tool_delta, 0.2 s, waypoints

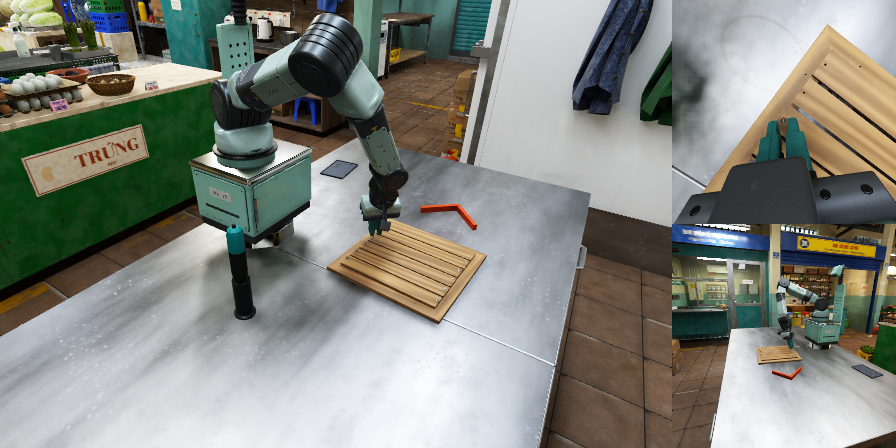R 121 588 917, -3 93 36, 98 -3 18, 10. Camera 649, 1 53 85, 100 -2 0

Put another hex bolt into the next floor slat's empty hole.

R524501490502491495503
